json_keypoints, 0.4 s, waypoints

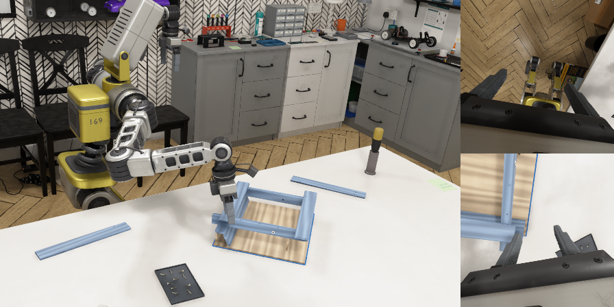R 150 -651 139, 11 -17 -98, -38 -92 12, 61. L 314 135 369, 0 0 -100, 1 -100 0, 110. Base. Camera -563 -1722 944, 49 76 -42, 85 -52 7
{"right": {"points": [136.2, -630.4, 256.5, 165.2, -613.6, 134.4, 134.5, -688.1, 143.8]}, "left": {"points": [314.5, 134.7, 489.2, 315.0, 69.5, 369.3, 313.7, 199.5, 369.1]}, "base": [0.0, 0.0, 0.000]}

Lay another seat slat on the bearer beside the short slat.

{"right": {"points": [82.2, -682.8, 251.9, 120.0, -705.0, 132.4, 52.4, -753.5, 150.3]}, "left": {"points": [314.4, 134.7, 489.4, 314.9, 69.5, 369.5, 313.7, 199.5, 369.3]}, "base": [0.1, 0.0, 0.000]}
